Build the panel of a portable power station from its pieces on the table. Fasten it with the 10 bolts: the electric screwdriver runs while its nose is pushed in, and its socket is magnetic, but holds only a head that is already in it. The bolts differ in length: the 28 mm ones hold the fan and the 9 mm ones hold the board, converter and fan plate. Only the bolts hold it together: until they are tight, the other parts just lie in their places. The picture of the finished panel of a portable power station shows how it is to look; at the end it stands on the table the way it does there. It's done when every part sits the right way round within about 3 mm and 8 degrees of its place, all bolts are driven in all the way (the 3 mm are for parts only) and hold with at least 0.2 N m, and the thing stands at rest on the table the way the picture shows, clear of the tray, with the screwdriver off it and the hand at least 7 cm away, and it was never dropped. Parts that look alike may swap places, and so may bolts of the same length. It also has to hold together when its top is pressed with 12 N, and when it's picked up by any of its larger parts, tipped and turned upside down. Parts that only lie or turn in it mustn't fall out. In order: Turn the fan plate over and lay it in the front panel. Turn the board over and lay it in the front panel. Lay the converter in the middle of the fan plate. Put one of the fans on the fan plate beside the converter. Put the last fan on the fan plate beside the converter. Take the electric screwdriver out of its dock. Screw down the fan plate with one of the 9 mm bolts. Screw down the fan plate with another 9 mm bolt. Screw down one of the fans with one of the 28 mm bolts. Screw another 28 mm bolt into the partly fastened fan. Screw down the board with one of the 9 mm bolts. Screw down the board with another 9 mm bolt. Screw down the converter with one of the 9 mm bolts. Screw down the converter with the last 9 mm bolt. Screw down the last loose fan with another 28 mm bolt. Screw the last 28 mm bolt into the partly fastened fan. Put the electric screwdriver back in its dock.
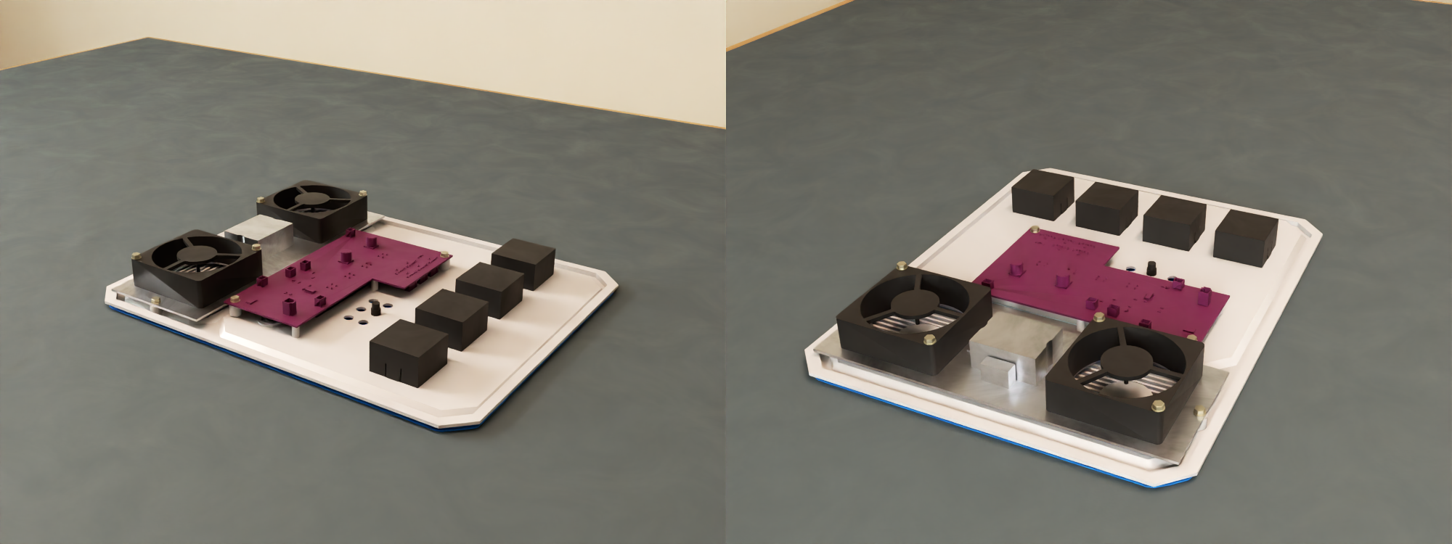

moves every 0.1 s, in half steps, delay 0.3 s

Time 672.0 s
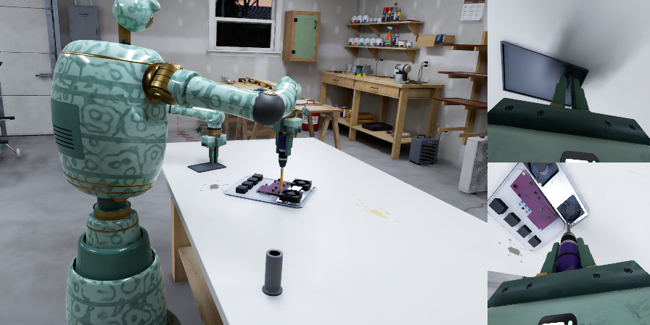C516 R538592593501600501571500430031e518542524 L469636702499600500571500571011e399565692

hold
hold
hold
Le497516492
hold
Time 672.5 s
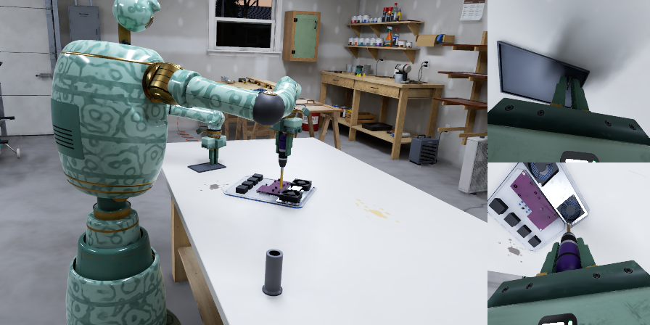C516 R538592593501600501571500430031e518542524 L469637702499600500571500571011e399565691

hold
hold
hold
hold
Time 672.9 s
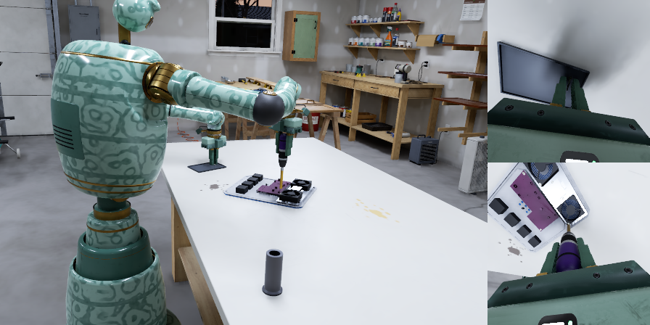C516 R538592593501600501571500430031e518542524 L468637702499600501571500571011e399567690

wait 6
R495496503501500502500 L500500500500500500489
R490494514505500504500
R481490532507500507500
R471484554512500511500
R461480570517500515500
R455476579520500518500
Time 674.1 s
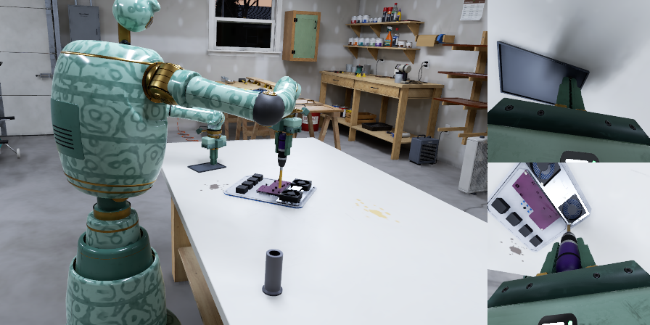C516 R537592595500600502571502430031e518543524 L469637702499600501571500571002e399567690

R453474583520500518500 L499496498
R452474586519500516500 L499488498
R451474584519500516500 L502478499499498498500
R453474580517500518500 L504470495496490498500
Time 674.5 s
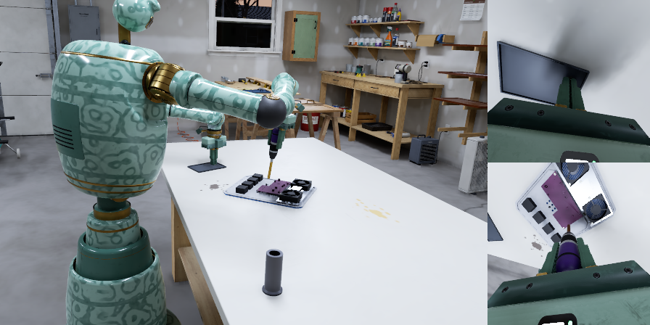C516 R531589606491599512570515430031e521546532 L469637702499600500571500571002e399567690

R455474579517500518500 L505468487491478497500
R457474578516500516500 L511472478484462494500
R458476570513500513500 L514478471478448493500
R467480554510500510500 L518482466474440494500
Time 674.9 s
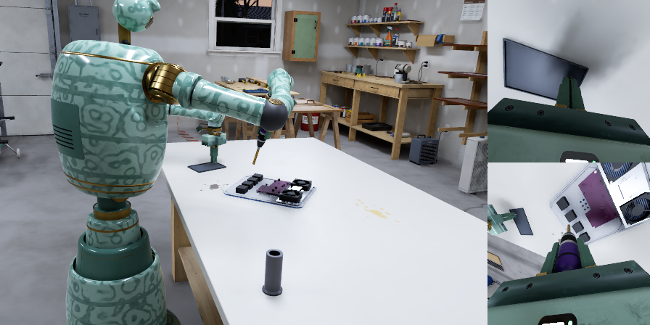C516 R519584627476594526567535434031e523550544 L469633702500600499568501573002e398566692

R479484536507500507500 L518484463471438496500
R490490517 L518484463470436499500
L518486466470436501500
L518488466468438503500
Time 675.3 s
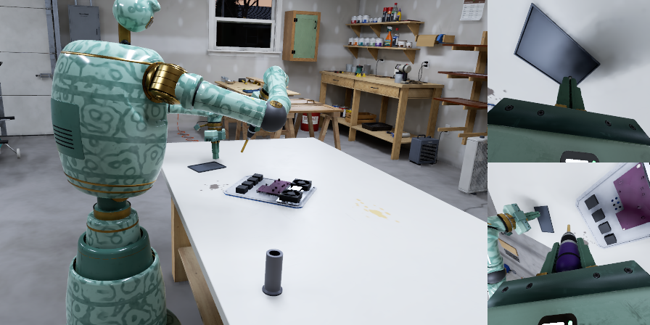C516 R511579642467588534563547438031e523553555 L472628696507599486539511592002e397566693

R500498500 L518488466467440505500
L520486465467440508500
L520486465466440511500
L518488466465440512500
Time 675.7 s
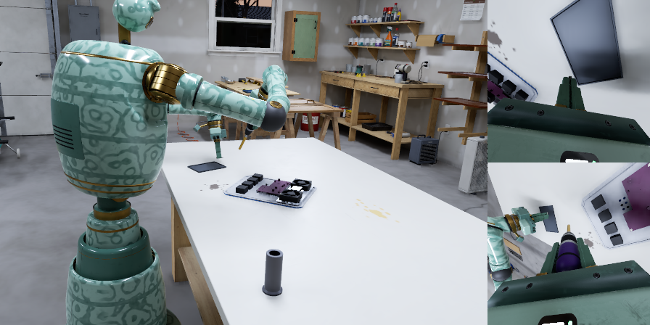C516 R510578644466587536562549439031e523553557 L476626688517594469493532594002e396567693

L517488469463442513500
L519488470462442516500e493504500
R499498498501500502500 L519490470462444519500
L519490470462446519500
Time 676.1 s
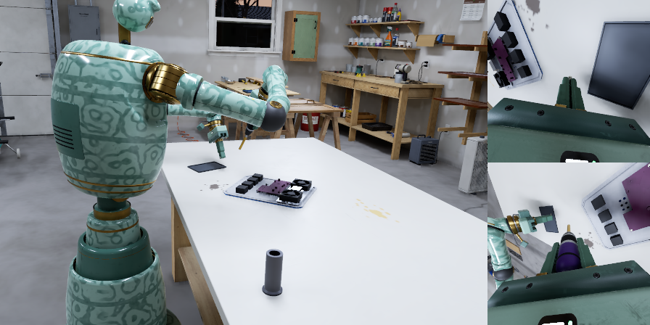C516 R510578644466587536562549439031e523553557 L481623681527586456451551570002e395569692

L517490469462446519500
L519490470461446522500
L517490472460448523500
L515492473460450523500
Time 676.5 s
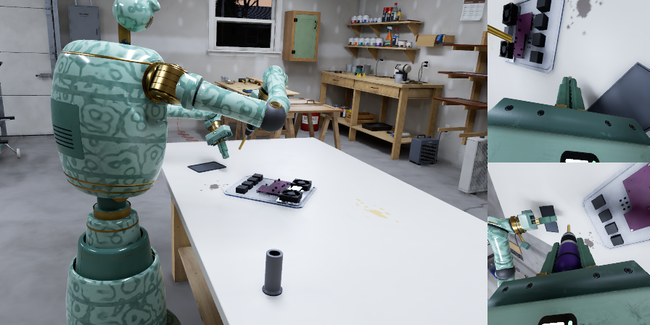C516 R510578644465587536562550439031e523554557 L485621675537576447422556527002e394571692

L515494473458450524500
R497498499 L515494473456450525500
R496504501 L516494474459454525500
R492512506 L515496475461458524500
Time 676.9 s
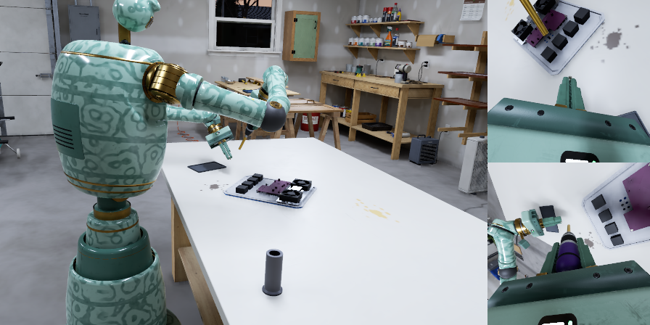C516 R510578644465587536562550439031e523553557 L489619669545568442412545484002e392573691

R490518507 L514496478468464520500
R490522510 L507498485477474513500
R490522510 L502498492487486506500
R490516507 L499498496495494503500
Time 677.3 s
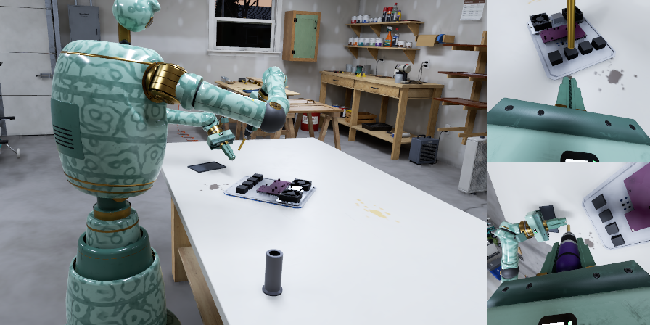C516 R509580645465587536562550439031e522554557 L493618663555558440421513440002e391576690

R493508505
R496502501 L500498500500500500500
hold
hold
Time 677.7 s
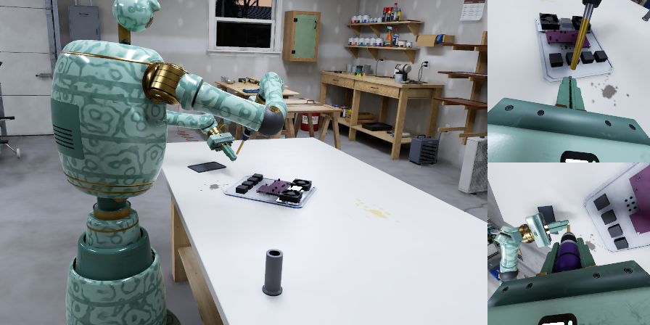C516 R507585647465587536562550439031e521557559 L494618661559556441430500429002e390577689

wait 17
R498500501
R498502501
R498504501
R498504501
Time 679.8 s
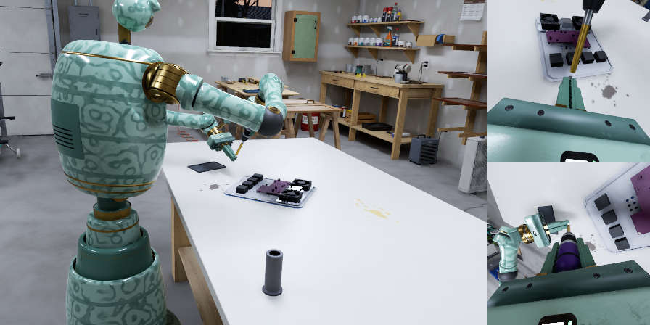C516 R507585647465587536562550439031e521558559 L494618661559556441430500429002e390577689

R498504501
R498502501
R497504502
R497506502
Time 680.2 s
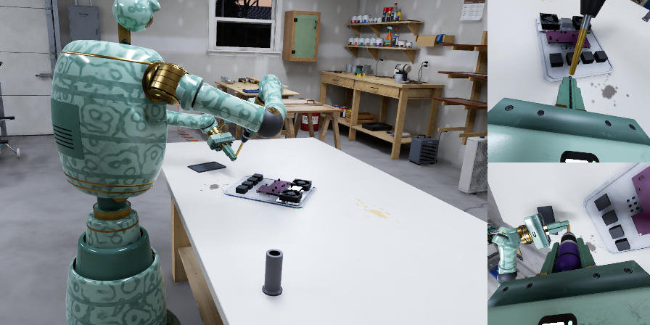C516 R507587648465587536562550439031e521558559 L494618661559556441430500429002e390577689

R495506503
R494508502 L499496498
R494508502
R494510502
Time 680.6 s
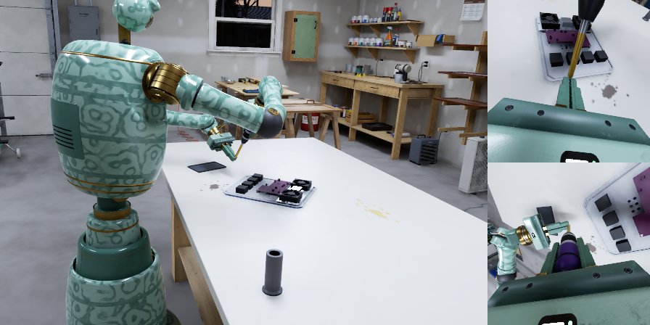C516 R506588648465587536562550439031e521559560 L494618661559556441430500429002e390577689

hold
hold
hold
hold
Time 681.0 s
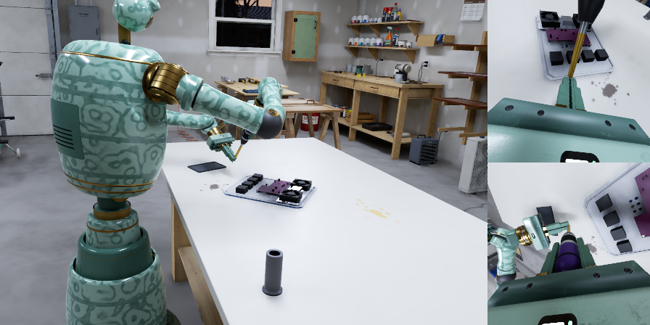C516 R506589649465587536562550439031e520560560 L493619661558556442430500429002e390577690

R497500499
R497498499
R499498498
hold
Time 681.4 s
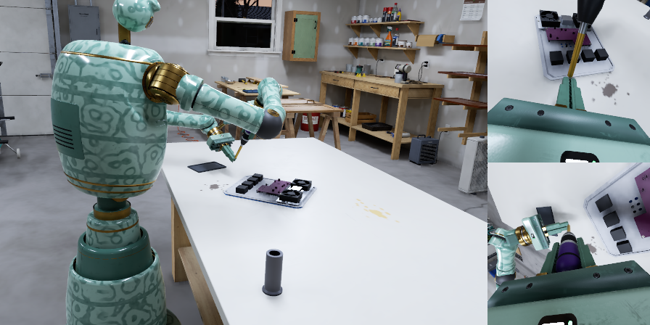C516 R506589649465587536562550439031e520560560 L493619661558557442430500429002e390577690

R497500499
hold
hold
hold
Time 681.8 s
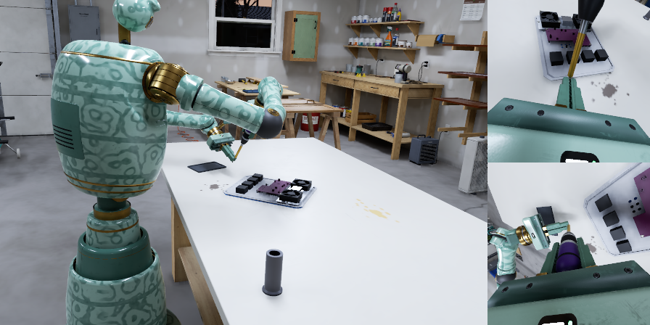C516 R506589649465587536562550439031e521560560 L493619661558556442430500429002e390577690

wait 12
R499498498
R501494497
R502488496
R504486495
R504486495
R504488495
hold
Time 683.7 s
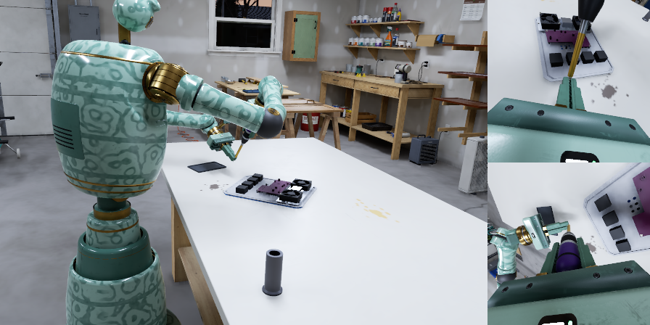C516 R507587648465587536562550439031e521559559 L494618661559556441430500429002e390577690

R501494497
R499496498
hold
hold
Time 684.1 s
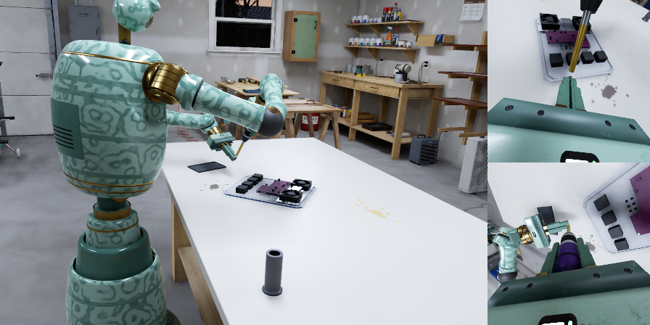C516 R507586647465587536562550439031e521558559 L494618661559556441430500429002e390577690

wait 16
R497500499
R496502501
R495502503
R495502503
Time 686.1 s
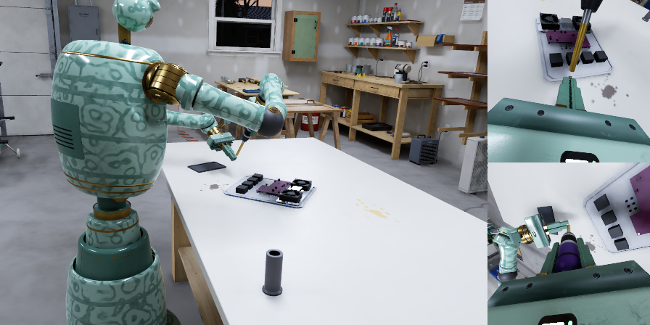C516 R507586647465587536562550439031e521558559 L494618661559556441430500429002e390577690

R497502502
R496502501
R496504501
R494506502
